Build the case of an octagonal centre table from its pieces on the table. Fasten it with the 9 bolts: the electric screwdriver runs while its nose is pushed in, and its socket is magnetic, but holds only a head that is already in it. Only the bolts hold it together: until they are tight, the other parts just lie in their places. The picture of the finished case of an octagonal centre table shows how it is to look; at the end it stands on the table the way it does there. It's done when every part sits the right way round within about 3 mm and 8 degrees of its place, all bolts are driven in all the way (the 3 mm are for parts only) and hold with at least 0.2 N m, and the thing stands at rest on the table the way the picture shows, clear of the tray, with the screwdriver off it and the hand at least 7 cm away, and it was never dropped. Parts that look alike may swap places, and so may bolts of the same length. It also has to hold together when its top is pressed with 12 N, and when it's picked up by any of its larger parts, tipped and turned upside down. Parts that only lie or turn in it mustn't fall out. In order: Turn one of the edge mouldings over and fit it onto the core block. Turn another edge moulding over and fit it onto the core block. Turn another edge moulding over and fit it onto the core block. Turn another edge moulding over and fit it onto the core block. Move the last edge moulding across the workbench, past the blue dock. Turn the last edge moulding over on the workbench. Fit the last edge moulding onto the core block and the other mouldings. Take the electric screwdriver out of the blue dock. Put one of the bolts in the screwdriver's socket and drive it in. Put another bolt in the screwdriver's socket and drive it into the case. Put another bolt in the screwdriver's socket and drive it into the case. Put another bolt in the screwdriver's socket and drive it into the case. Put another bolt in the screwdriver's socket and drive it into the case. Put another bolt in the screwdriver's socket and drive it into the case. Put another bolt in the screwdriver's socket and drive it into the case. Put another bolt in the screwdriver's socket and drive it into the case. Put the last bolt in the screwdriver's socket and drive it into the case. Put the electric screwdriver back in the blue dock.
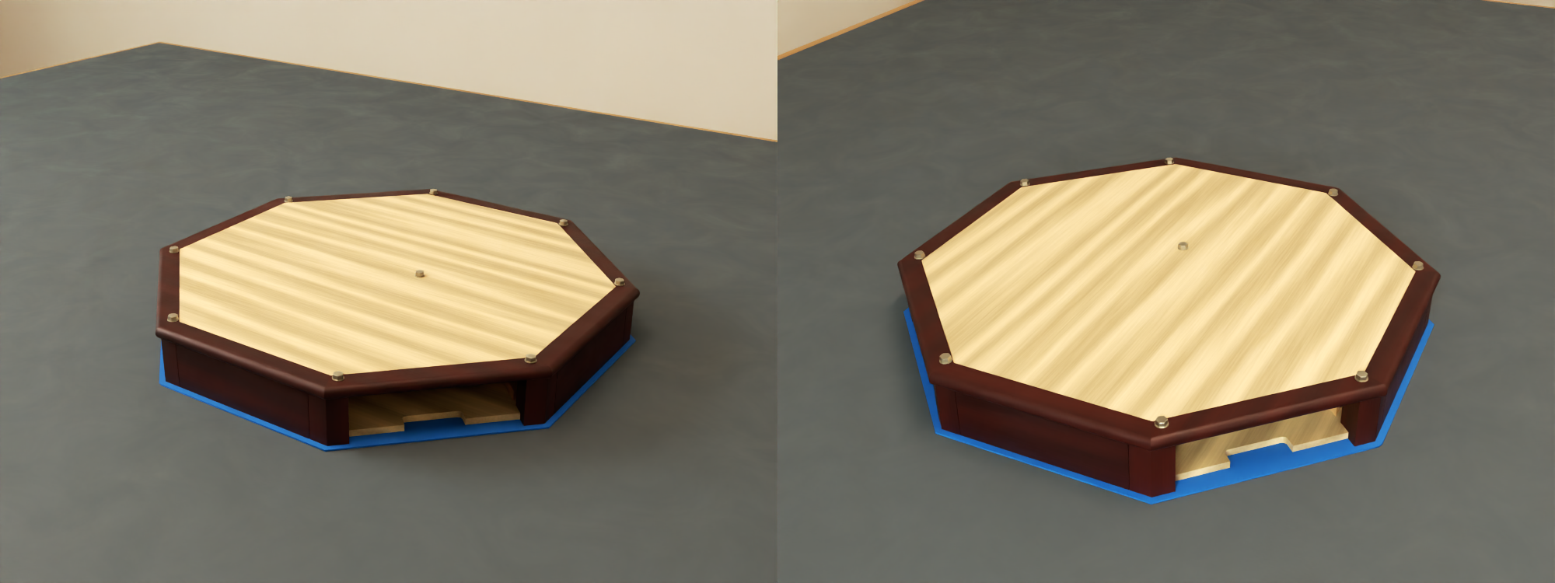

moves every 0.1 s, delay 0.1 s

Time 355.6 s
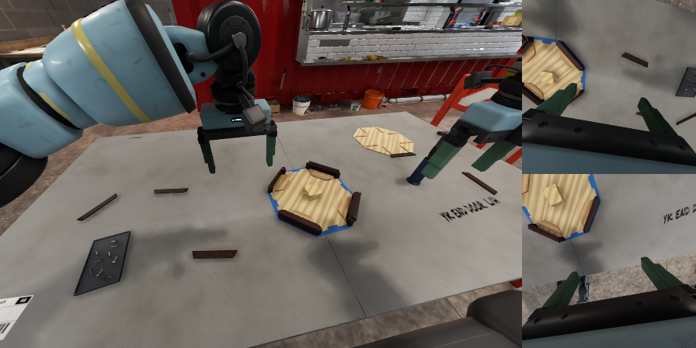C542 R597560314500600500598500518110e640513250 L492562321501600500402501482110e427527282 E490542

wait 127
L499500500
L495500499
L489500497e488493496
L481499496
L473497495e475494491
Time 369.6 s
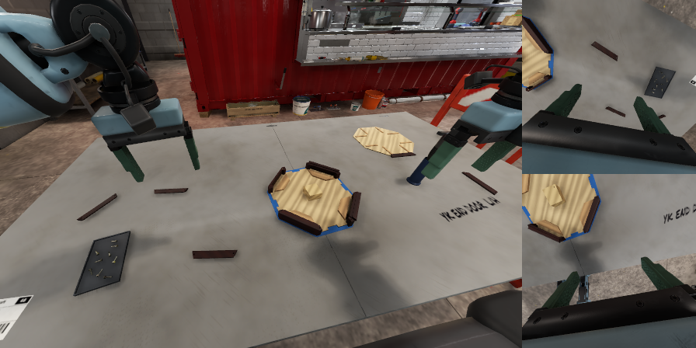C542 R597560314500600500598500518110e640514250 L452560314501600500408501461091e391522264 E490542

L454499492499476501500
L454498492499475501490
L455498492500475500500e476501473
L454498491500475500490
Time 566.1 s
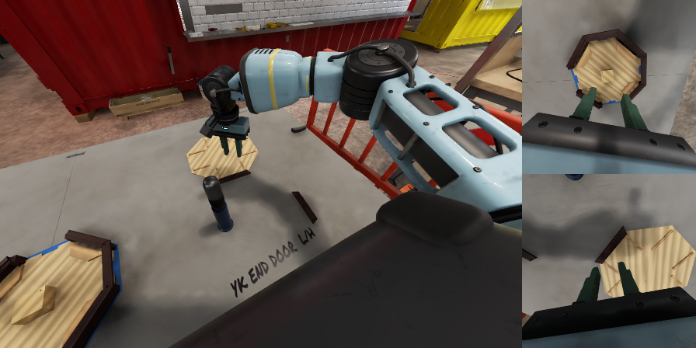C551 R466600353500600500401500513033e539532332 L381566247500600500529500404044e374543177 E467551

hold
hold
hold
hold
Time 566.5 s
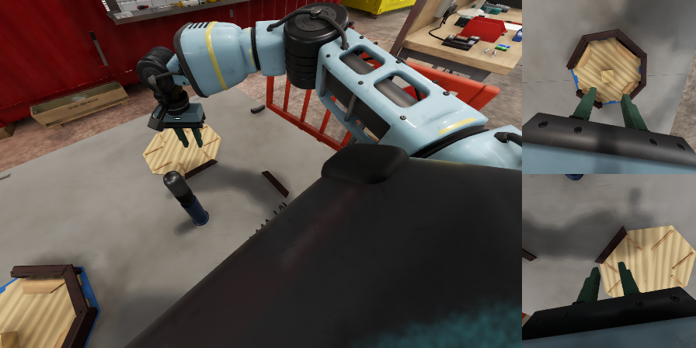C554 R449599347500600500400500499033e524531337 L380565230500600500542500409044e383542159 E458554

hold
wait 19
R504499499500499500500
R509498497500498500505
R517497496500496500500
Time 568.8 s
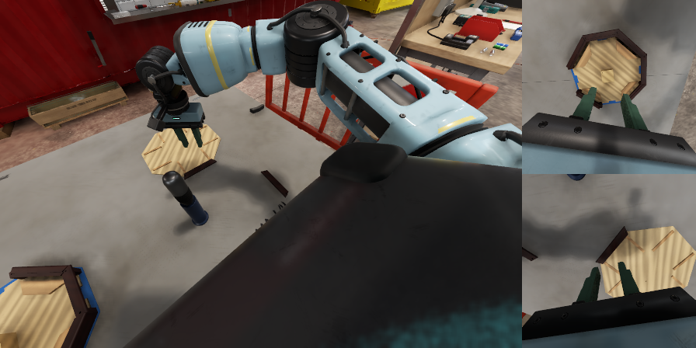C554 R451599347500600500400500497033e526531338 L380565230500600500542500409044e383542159 E458554

R525497495500493500500
R533497493500491500500
R540498491500489500500
R545501489499488500500
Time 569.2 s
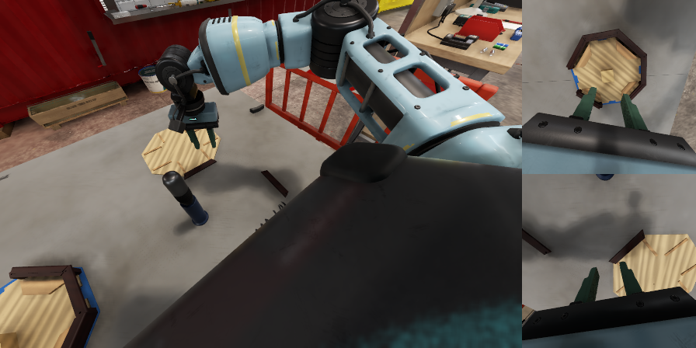C554 R465598344500600501401500484038e540528342 L380565230500600500542500409044e383542159 E458554

R547503488499488500505
R547506488500487499500
R547509488500487499500e543501501
R547512489499487499500 Le500500500
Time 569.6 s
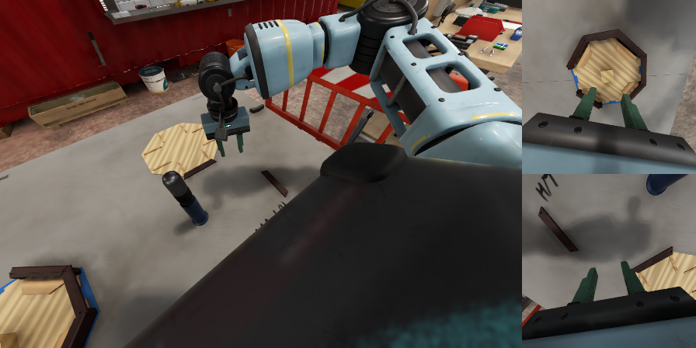C554 R486599338500600501406500465043e561527344 L380564230500600500542500409044e383542159 E458554

R546513489499487499500e543508498
R542516490500488500500
R539524489499489499505
R530521490499490500500
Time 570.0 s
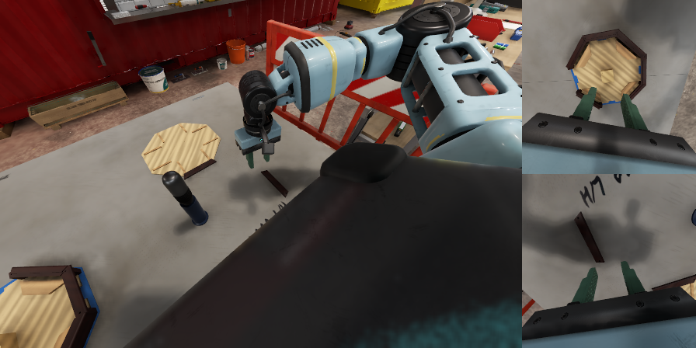C554 R504608333500600500415500448045e578533343 L380565230500600500542500409044e383542159 E458554

R524519492500491500500
R516515495500494500497
R510511496500496500500
R505506498
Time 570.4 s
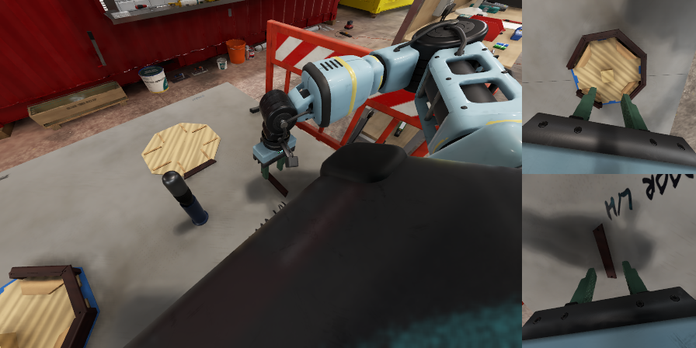C554 R512615331500600500420500439045e585537341 L380565230500600500542500409044e383542159 E458554

hold
hold
R500500500
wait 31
R500503500
R500507501
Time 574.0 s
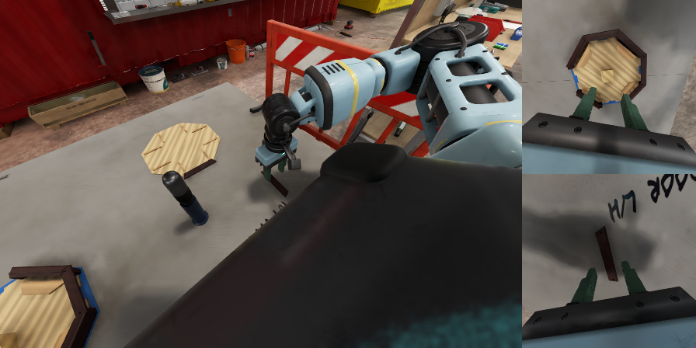C554 R513616331500600500421500439045e585538341 L380565230500600500542500409044e383542159 E458554

R501513501e496501501
R501518501
R500519501
R500517501
